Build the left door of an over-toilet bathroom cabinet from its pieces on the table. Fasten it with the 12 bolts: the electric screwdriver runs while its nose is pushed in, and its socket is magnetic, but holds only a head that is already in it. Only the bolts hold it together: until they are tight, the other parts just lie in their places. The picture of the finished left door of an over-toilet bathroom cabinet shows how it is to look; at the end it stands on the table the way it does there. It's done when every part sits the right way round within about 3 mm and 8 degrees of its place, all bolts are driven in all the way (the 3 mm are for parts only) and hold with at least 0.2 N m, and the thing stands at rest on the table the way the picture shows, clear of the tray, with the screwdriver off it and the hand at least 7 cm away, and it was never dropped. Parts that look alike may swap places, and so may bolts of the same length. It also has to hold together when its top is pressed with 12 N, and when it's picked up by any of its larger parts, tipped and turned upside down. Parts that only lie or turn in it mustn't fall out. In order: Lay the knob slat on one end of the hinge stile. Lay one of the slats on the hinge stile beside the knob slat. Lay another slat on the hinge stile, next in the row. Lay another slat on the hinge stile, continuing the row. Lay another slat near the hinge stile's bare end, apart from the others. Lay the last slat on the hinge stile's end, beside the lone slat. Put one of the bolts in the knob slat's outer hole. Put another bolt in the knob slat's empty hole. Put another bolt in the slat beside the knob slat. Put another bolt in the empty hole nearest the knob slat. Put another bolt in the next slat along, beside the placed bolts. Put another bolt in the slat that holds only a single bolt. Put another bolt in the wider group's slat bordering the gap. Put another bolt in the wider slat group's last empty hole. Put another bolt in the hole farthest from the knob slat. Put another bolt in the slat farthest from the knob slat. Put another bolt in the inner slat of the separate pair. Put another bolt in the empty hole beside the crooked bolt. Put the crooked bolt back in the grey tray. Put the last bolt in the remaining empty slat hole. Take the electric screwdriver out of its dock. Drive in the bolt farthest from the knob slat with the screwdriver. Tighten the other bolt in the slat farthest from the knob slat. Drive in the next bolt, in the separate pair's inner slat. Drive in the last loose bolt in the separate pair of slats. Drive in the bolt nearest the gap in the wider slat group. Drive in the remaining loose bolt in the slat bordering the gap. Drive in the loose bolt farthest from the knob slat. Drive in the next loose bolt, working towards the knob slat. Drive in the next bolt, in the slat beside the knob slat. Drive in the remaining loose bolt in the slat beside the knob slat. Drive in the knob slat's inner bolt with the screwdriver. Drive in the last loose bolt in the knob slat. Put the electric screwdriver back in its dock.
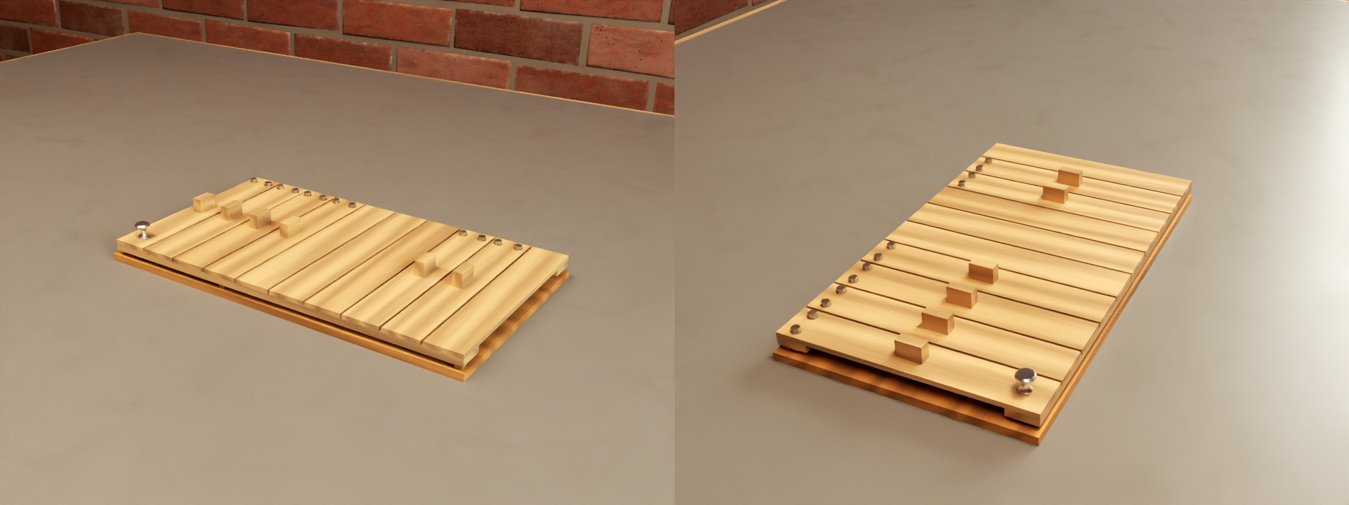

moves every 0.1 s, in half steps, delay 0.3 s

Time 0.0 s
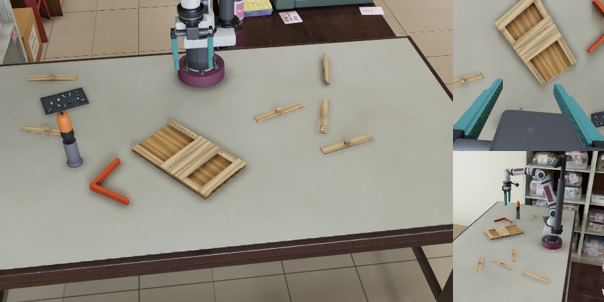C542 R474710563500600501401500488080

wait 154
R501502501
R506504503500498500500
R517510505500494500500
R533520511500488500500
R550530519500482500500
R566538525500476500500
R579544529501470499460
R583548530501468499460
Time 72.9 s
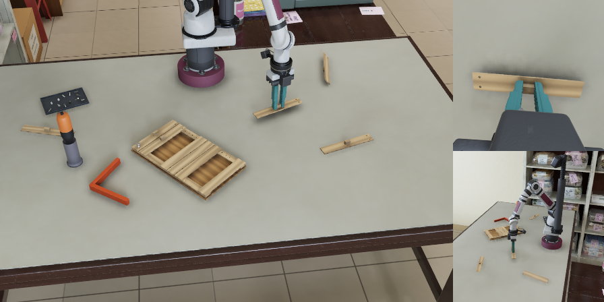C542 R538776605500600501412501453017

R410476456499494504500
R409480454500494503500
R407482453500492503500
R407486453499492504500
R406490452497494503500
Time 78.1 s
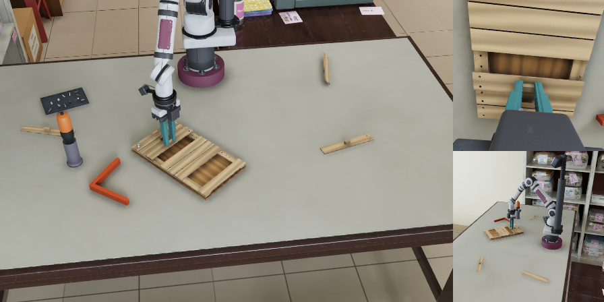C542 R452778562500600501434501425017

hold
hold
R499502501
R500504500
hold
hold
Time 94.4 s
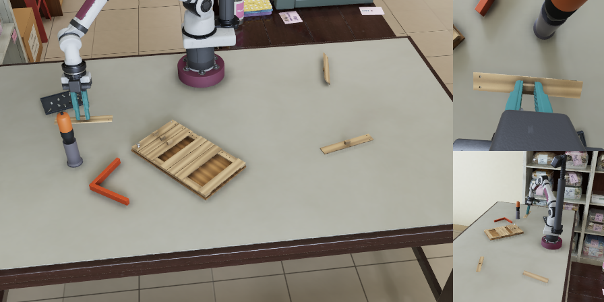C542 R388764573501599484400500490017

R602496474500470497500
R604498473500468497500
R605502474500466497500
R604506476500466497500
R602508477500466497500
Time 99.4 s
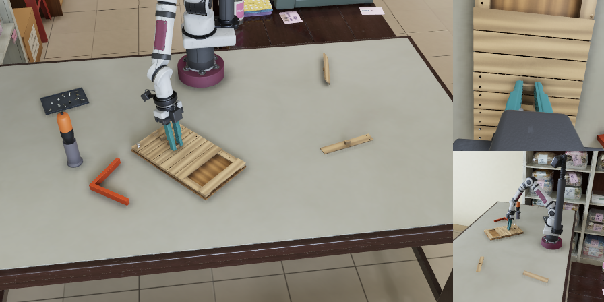C542 R458779556512599490434501425017

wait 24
R500502500
R500502500500500500515
R500502500500500500513
hold
hold
R500498500
hold
hold
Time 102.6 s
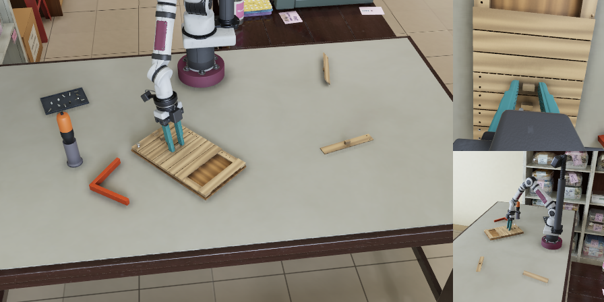C542 R458779556512599490434501425030

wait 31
R500496500
R501488501
R509472502
R523458502
R553458505501502501500
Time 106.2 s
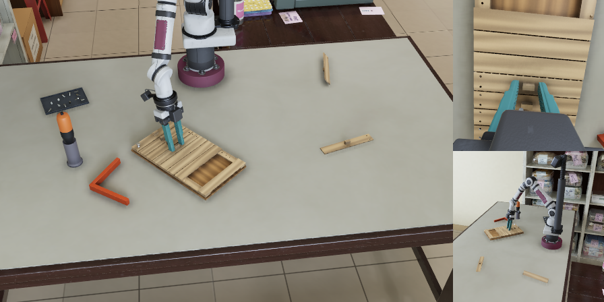C542 R458778556512599490434500425030

R581464506503506500504
R598474506503506500500
R604484508504504501500
R605492510503504500500
R607494508503504500500
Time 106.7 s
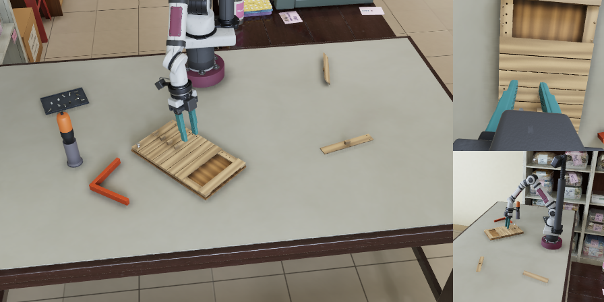C542 R471768557511599490432500427034

R607496508501506499500
R608498510501506499500
R608500510501506499500
R608500507501506499500
R608502507501508499500
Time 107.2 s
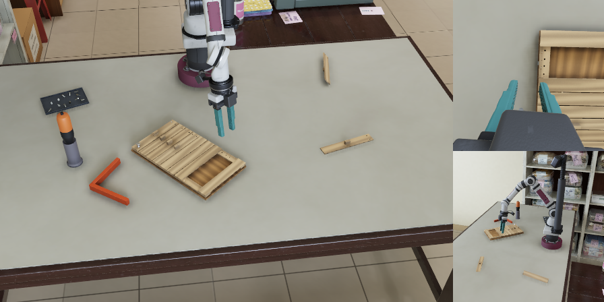C542 R499766560508599491428500430034

R608504507500508497500
R608506510499510499500
R608506510499510499500
R608508507498510496500
R608508507498512496500
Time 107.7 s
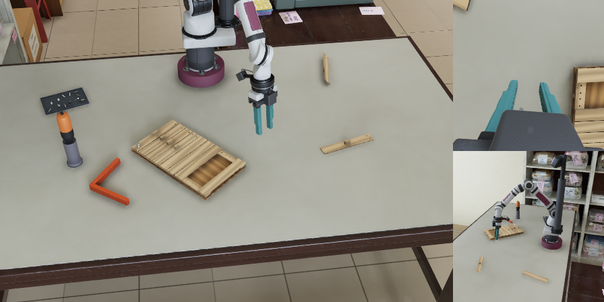C542 R528767562507599491424500435034

R608508510498514496500
R608508510497514497500
R607510508497516497500
R605510507497516494500
R598508506497516494500
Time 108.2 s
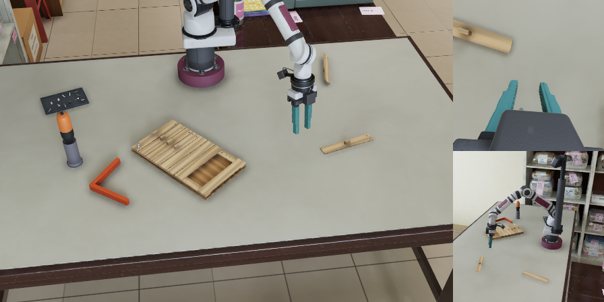C542 R556768564506599489417499444034

R591508505498514496500
R575508504498512496500
R560508503498510496500
R540506501498506496500
R523502502498504496500
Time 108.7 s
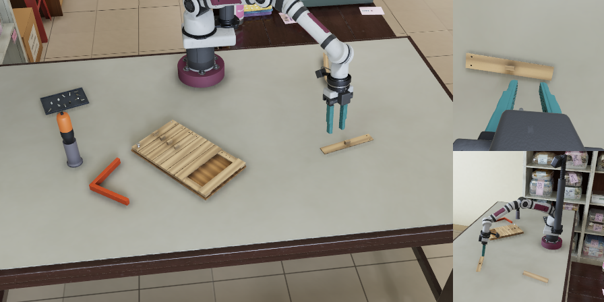C542 R582770566505599487410499457034

hold
R504500498
hold
hold
hold
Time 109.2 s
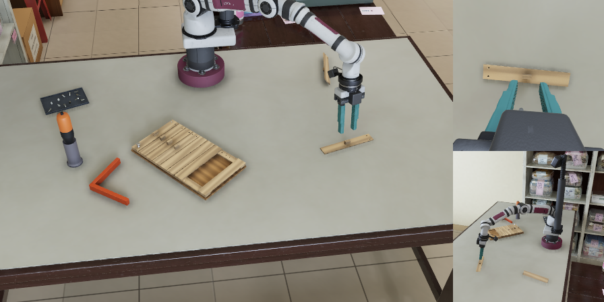C542 R589771566506599485408500461034

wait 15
R500502500
R500508500
R501516499
R504528498
R506536497500502500500
R504540496
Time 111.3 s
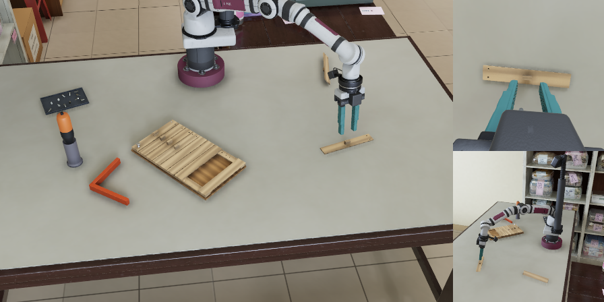C542 R589772566507599485408501461034

R504536496
R504524496
R501514496
hold
hold
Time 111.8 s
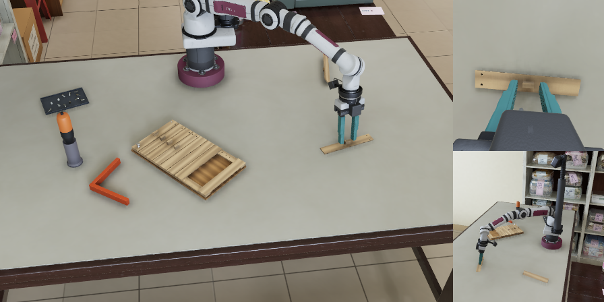C542 R590781565506599486408500462034

hold
R501500501500502500466
hold
R500500500
hold
hold
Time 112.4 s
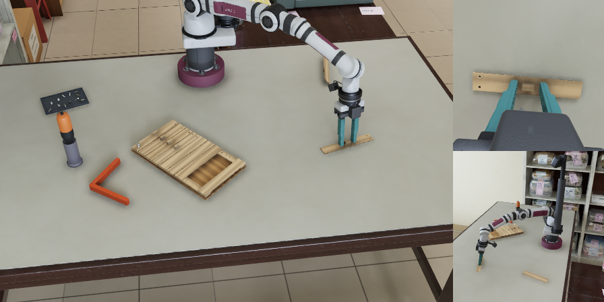C542 R590783565507599485407501462028

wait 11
R500496500
R500490500
R496476499500498500500
R490458499
R473452494501496501500
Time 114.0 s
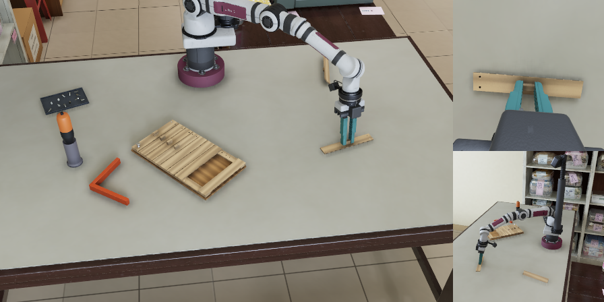C542 R590782565506599485407501463017

R450454487503492503500
R427460479503488503500
R411466475502486504500
R401472474502484504500
R398476472502486504500
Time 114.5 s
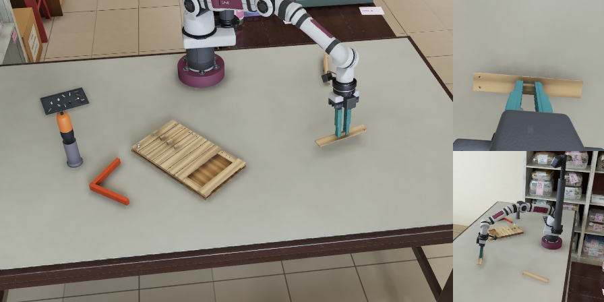C542 R582771563507599486409501458017

R397480473503486503500
R397484473503486503500
R396486475503486503500
R396488475502488504500
R397492473500488503500
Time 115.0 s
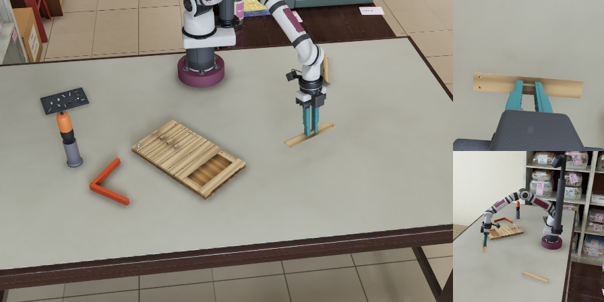C542 R556764556508599489416501446017

R395494472501488501500
R395496472501490501500
R397500470499490501500
R397504470499490501500
R397504470499490501500
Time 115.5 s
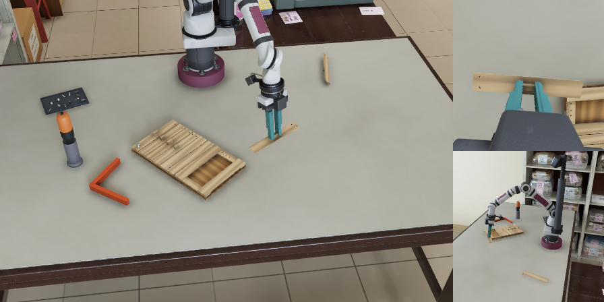C542 R529762549510599491423502437017

R394508471499490501500
R397514470497490500500
R398520472497490500500
R403528473497490500500
R421538479
